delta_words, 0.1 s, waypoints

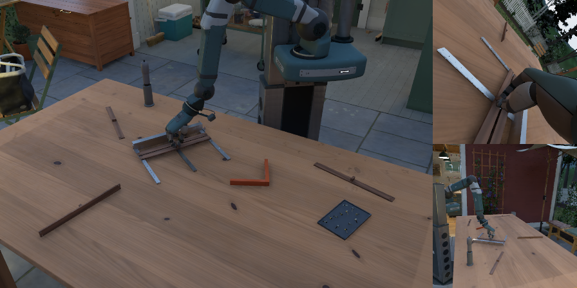R -161 850 1280, -8 99 13, -89 -1 -46, 0, tips 15 39 124, 16 56 125, 7 45 63. Base. Camera 880, -1 55 83, 100 1 0

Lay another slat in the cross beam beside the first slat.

R down 2 ccw 1 open 1t500507498i501493498m500500500 B500500500
